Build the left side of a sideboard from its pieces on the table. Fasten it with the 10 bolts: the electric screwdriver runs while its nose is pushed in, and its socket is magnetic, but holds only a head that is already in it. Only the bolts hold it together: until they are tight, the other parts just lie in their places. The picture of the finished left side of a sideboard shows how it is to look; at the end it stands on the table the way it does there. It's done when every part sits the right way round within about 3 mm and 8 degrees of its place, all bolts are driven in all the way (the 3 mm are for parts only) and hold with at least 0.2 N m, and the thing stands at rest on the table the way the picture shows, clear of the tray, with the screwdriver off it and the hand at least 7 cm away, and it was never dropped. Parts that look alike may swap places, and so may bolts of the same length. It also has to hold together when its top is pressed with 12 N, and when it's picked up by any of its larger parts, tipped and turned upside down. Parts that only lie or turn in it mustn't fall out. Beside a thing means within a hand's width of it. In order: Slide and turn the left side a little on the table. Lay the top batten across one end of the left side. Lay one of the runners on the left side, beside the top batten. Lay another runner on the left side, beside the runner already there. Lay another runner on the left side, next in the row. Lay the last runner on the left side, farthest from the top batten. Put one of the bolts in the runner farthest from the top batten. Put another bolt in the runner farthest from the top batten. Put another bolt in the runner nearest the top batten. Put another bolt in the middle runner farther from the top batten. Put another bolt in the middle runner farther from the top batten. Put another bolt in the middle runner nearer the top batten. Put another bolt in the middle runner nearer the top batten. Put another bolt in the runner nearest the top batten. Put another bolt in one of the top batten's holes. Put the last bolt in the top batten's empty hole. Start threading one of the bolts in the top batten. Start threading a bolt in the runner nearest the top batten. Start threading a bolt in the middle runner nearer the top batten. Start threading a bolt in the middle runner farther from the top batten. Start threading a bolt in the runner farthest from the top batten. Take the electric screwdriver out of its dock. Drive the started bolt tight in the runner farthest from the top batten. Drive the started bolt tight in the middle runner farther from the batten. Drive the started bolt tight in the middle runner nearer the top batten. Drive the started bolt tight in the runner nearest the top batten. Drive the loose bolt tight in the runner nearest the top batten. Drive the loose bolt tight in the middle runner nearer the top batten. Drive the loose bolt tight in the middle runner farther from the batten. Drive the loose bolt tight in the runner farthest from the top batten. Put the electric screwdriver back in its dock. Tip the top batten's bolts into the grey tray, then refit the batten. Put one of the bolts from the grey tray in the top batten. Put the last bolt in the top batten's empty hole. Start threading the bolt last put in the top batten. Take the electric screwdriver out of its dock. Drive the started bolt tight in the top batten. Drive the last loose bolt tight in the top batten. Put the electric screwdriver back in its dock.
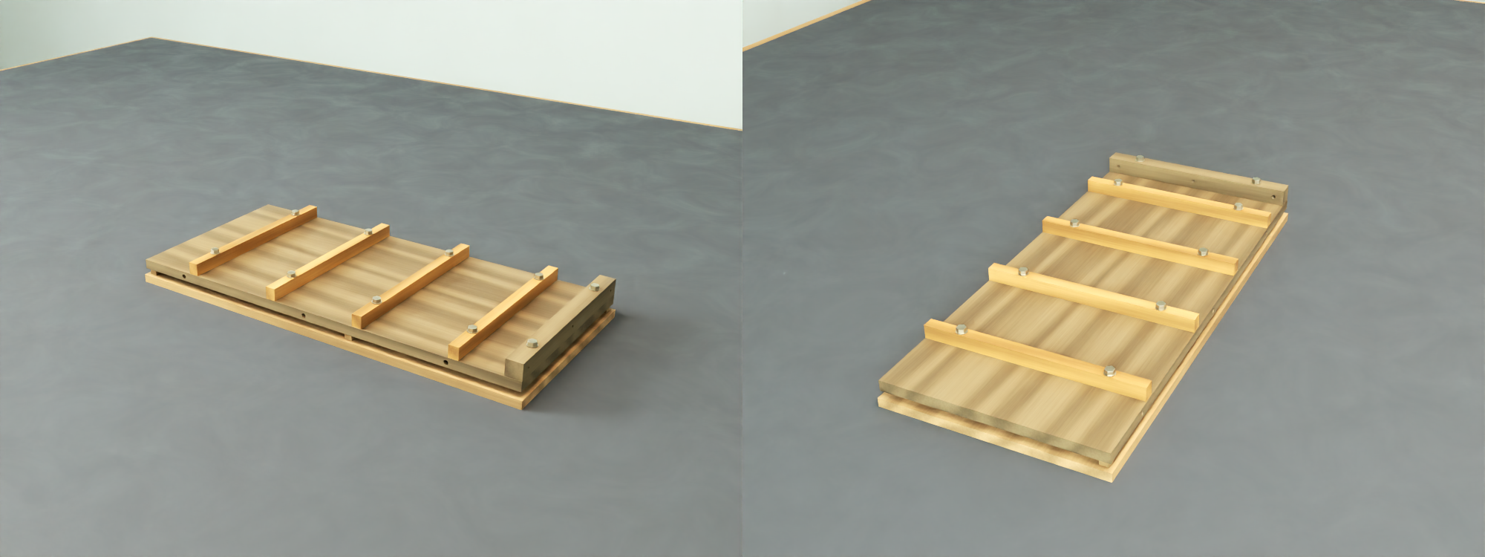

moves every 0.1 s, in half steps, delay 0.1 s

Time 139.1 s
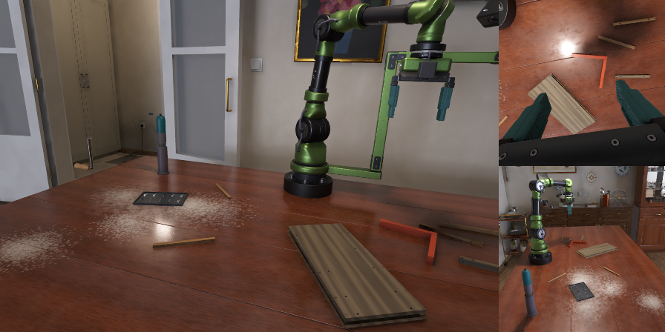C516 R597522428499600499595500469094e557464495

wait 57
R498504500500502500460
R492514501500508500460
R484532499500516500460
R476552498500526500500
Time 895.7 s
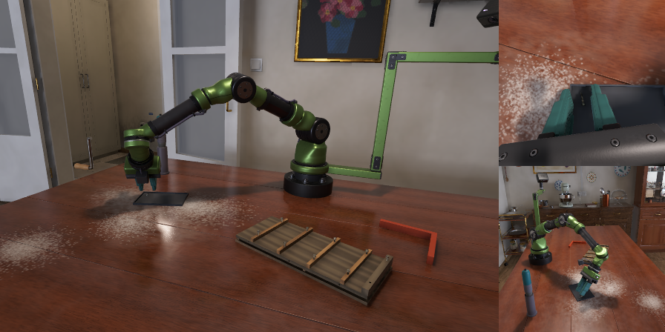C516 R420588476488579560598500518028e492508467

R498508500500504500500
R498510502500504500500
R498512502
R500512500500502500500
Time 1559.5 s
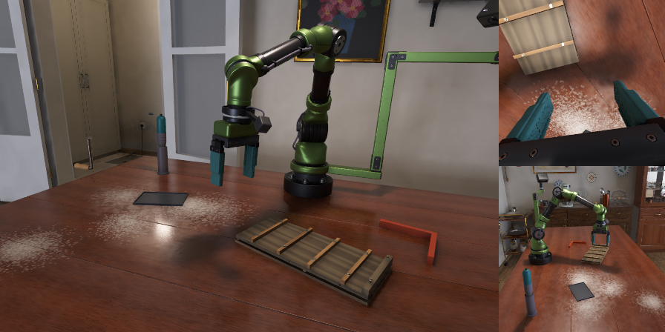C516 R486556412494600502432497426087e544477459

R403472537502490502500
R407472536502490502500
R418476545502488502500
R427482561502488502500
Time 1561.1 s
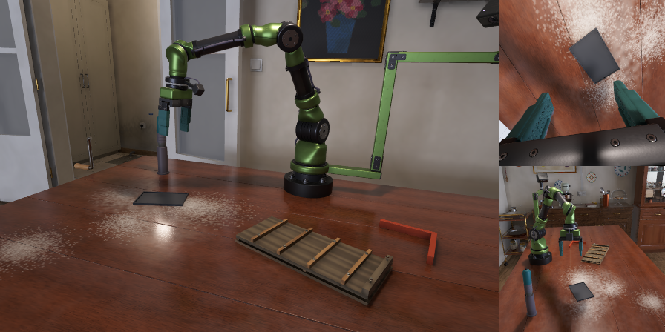C516 R441543483490599503460499409087e523473481

R475492601502490502500
R475492601502490502500
R474492601504490503500
R470492600504488503500
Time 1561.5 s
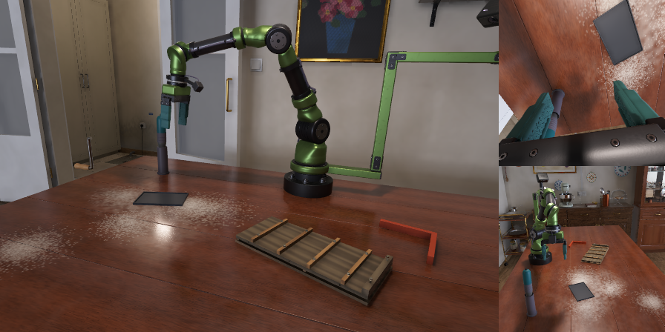C516 R436542503488599503466499406087e518473486

R468494596502490502500
R471494593502490500500e453526529
R473494581502492500500e454530519
R474496563502494502500
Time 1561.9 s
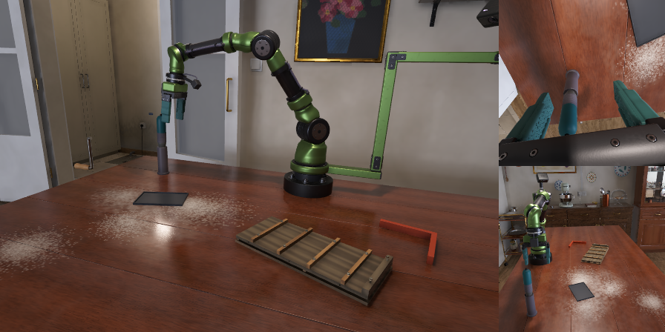C516 R429540524488599504474500403087e508478493

R477496539e468526509
R483498518
R489500504
hold
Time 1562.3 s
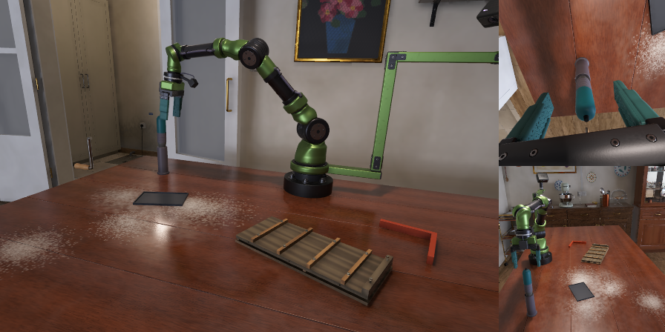C516 R424540534487599504477501403087e501484496

hold
R500500500
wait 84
R498504502
R494512501e489510492
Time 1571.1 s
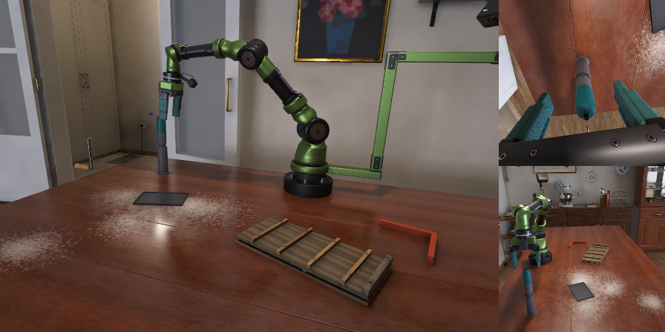C516 R424540534487599504476501403087e501484496

R485524504502500502500
R479536505503500505480e478524484
R479542507
R477542506502500502500e475528492
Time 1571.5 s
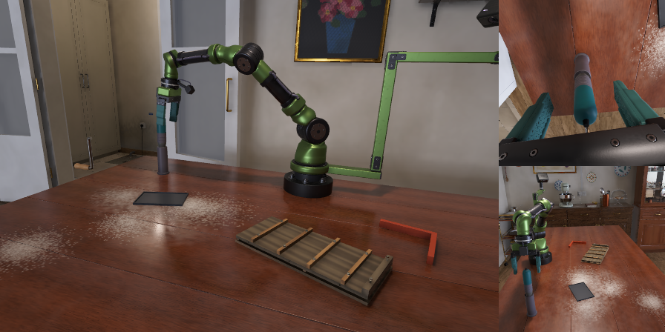C516 R420547535485599505477501403087e496489493

R476536508502500502500e475530492
R479530505
R485522504502500502500
R491512503
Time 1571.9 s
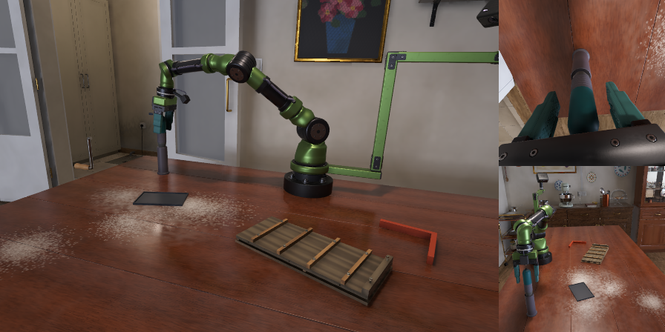C516 R416554537484598506476502403067e492494493

R496506499
hold
hold
R500500500
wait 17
R500500500500500500493
hold
hold
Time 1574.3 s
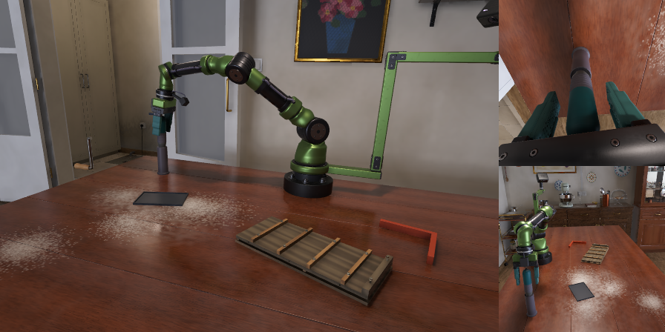C516 R415555536483598506477502403067e491494493

R500500500500500500504
R500500500500500500493
hold
hold
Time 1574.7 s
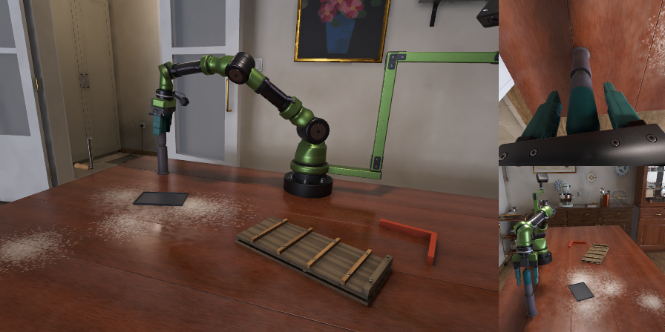C516 R415555536483598506477502403061e491494493

R500500500500500500493
R500500500500500500493
R500500500500500500493
R500500500500500500493
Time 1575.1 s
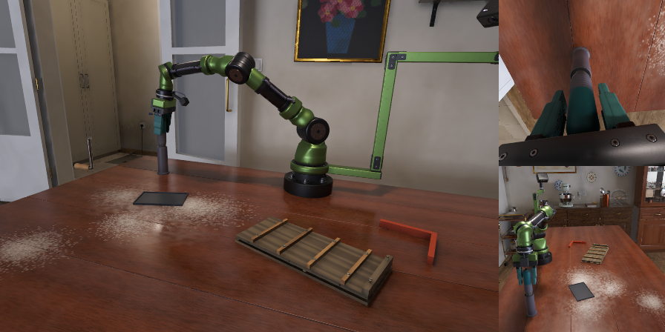C516 R415555536483598506477502403043e491494493

R500500500500500500493
R500500500500500500493
hold
hold
R500500500500500500493
R500500500500500500504
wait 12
R500498500498500500500
R502496500498500498500e494510499
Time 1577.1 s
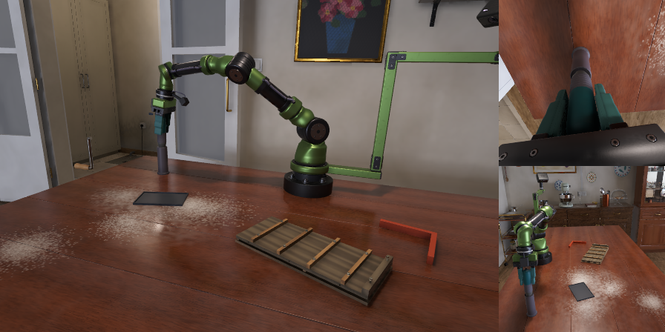C516 R415555536483598506477502403038e491494493

R504490501499500496500
R508482499497500495500e496506501
R512476500497500495500
R515472496
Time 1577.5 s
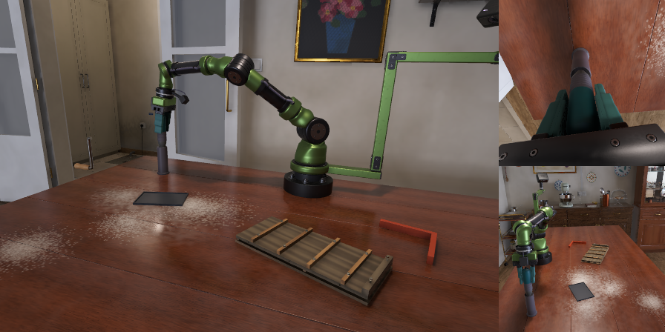C516 R416552537485599504477500403038e491495493

R515468496
R516466499
R518466499
R517466497
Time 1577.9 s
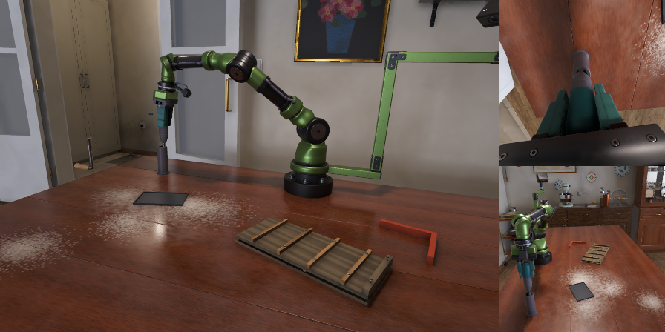C516 R419546536485599504477501403037e494492492

R517466497
R519468497
R519472495499500496504
R521474495
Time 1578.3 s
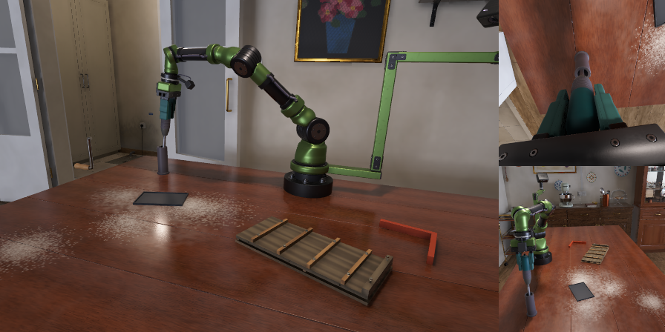C516 R422539535486599504477501403036e497488492

R517474497500500498504
R511472498500500498500
R507462497
R504452499
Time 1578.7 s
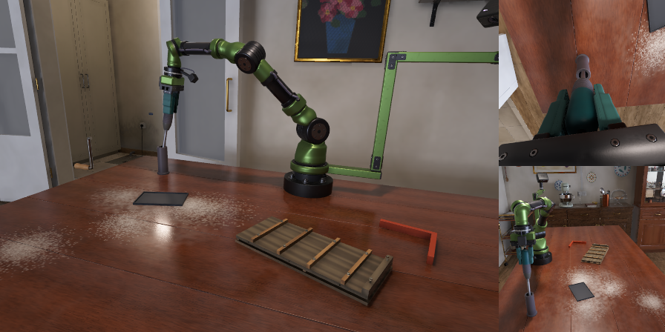C516 R425533534486599504477501403035e499486492

R504452501
R502462500
R502476498
hold
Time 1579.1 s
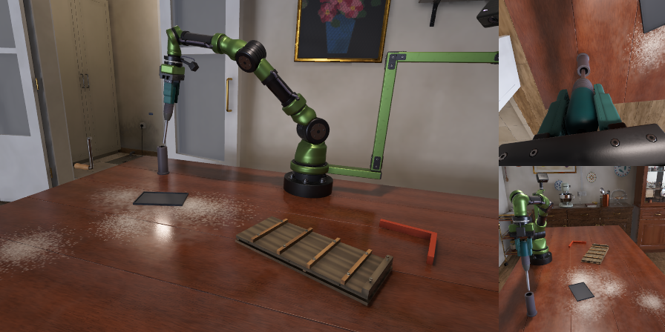C516 R426524534487599504477501403035e499485495

R500496500
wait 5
R500498500500500500490
hold
hold
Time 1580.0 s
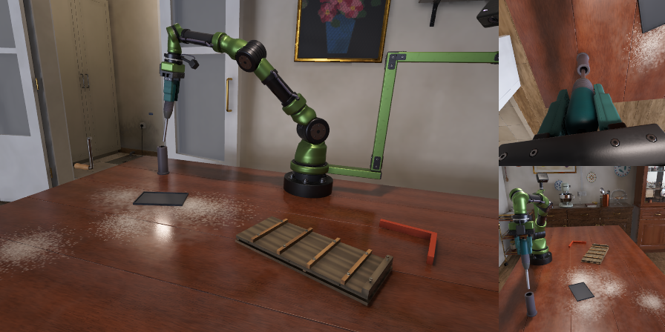C516 R426524534487599504477501403035e499485495

hold
hold
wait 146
R504498499
R513498496e511492484
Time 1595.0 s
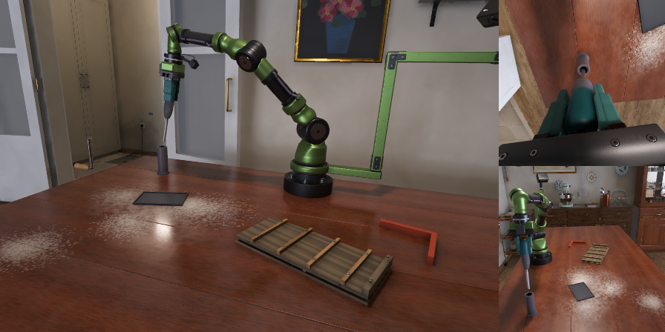C516 R426524534487599504477501403035e500485495

R528498492
R544498489
R549496488
R538498490
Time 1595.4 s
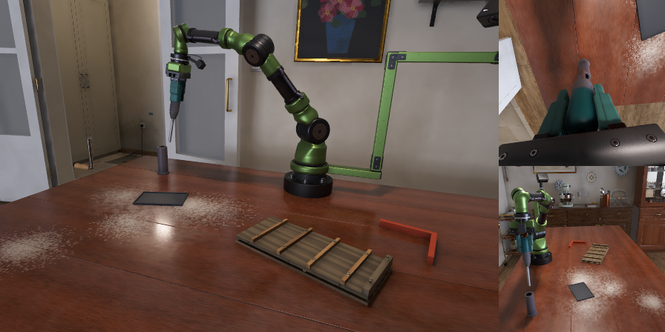C516 R434524532487599504477501403035e507479489

R525498496
R511498498
hold
hold
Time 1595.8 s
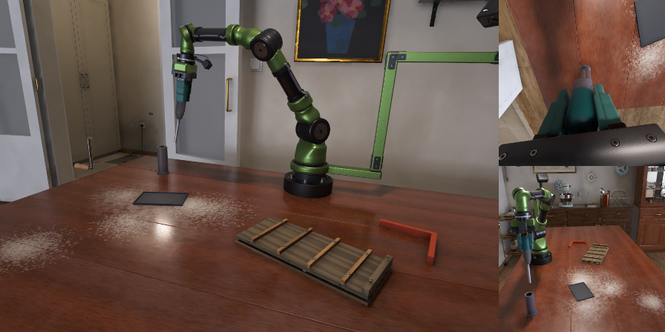C516 R438524531487599504477501403035e510477488

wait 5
R500498498
R498500488
R493502468500498500500
R489506443500496500500
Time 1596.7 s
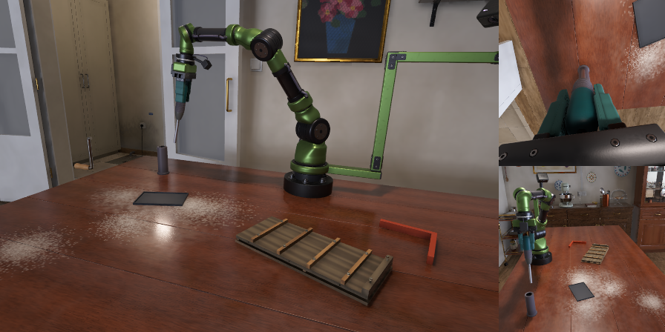C516 R437524528487599504477501403035e511477487

R487512419500494498500e516496476
R489514391498492498500
R494516363498490498500e527494468
R502518336499488496500e532494467
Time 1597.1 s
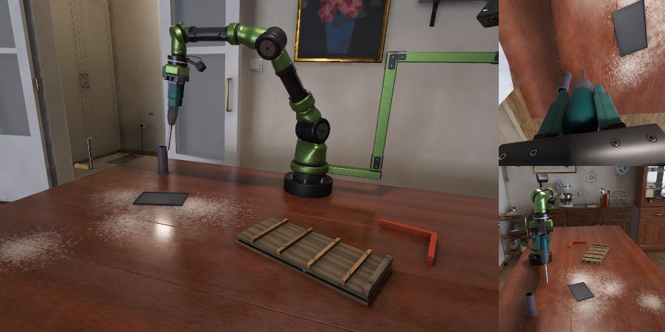C516 R435528504488599503483501401035e515477480

R520520313499486494500e536494463
R544518290499484494500e545492463
R574518271499482494500e550492466
R610514260499478494500e556492469
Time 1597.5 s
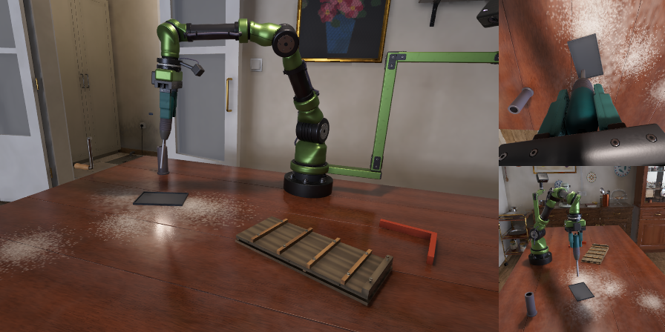C516 R444532459493600502495502400035e525475472

R648508263499472494500e559492471
R685502273499464494500
R714496292499454492500e557500471
R734494319499446492500
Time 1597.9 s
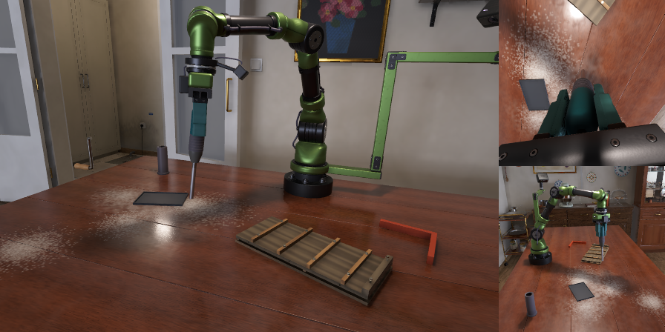C516 R483533408497600501523502403035e538474465

R742492355501444492500e551508470
R742490393503446492500
R728486430501454494500e550510478
R705488460501460494500
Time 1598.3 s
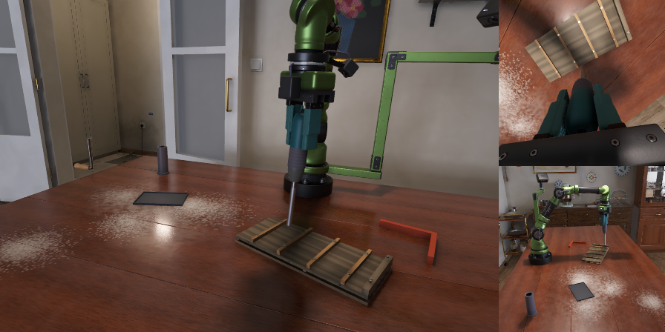C516 R536531384500600502559501419035e550477459

R673488481503466494500
R638488496503474496500e532510487
R599490502503482496500
R558492503500488498500
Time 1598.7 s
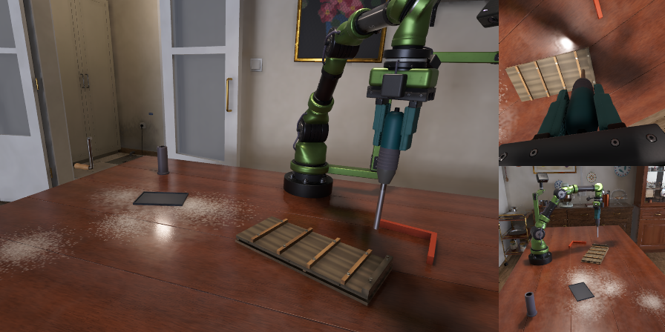C516 R566529382502600504574501432035e557478456

R526498502
hold
R498498500500500498500
hold
